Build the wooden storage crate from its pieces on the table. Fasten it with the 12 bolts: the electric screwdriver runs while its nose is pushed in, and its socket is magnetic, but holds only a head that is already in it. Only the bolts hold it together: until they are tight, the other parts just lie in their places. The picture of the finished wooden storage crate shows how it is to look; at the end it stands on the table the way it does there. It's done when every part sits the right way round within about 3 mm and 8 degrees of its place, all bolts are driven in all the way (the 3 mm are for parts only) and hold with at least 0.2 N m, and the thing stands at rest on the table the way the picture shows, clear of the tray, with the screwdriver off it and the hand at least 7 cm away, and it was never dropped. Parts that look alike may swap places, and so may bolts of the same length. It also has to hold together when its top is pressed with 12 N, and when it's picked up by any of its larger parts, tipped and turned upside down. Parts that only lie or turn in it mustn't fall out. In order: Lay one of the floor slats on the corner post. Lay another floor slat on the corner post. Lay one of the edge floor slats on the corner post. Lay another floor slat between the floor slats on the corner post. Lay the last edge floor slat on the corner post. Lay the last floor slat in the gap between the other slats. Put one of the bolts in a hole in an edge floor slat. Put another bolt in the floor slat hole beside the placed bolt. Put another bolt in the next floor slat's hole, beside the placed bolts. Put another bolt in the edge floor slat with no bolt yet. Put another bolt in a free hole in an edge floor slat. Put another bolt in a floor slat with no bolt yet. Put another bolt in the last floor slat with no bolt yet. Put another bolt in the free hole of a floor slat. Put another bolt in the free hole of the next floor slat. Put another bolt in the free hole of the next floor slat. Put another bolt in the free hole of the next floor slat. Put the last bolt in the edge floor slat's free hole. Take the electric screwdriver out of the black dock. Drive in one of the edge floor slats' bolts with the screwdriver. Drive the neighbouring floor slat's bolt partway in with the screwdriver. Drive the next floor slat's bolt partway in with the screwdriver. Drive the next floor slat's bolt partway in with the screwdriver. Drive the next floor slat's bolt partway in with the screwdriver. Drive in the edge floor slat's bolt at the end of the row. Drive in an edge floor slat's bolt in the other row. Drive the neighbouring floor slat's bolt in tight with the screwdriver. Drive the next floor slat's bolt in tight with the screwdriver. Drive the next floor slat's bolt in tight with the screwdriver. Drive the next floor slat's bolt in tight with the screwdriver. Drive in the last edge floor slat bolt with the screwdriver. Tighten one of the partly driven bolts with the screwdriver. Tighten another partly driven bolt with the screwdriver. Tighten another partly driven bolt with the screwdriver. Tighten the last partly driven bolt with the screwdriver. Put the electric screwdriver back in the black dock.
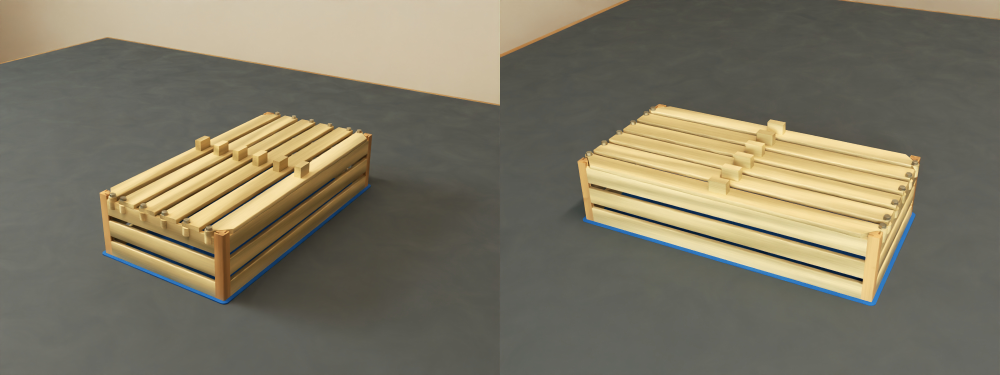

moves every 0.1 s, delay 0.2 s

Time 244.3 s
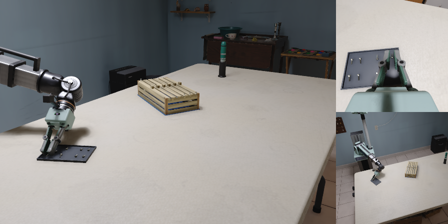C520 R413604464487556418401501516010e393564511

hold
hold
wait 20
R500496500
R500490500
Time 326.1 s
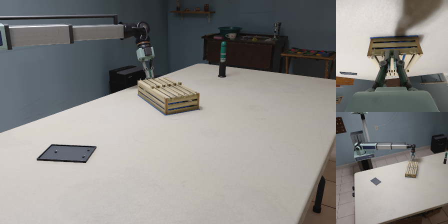C520 R474587624516592463590501544006e445536632

hold
hold
hold
R500496500
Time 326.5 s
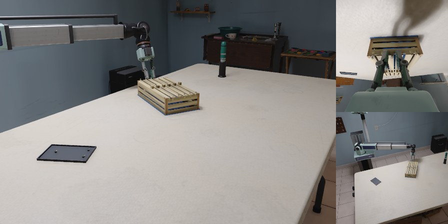C520 R474587624516592463590501544011e445536632

R500491500
R500483497501501501500
R499476494502501501503
R497475482505502503500
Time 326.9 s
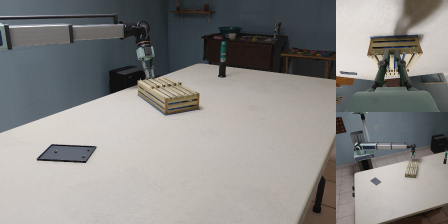C520 R474585624516592463590501543011e445534632

R492480468509503504500
R489486454512504505495
R486491444513505506500
R485496441514505506500
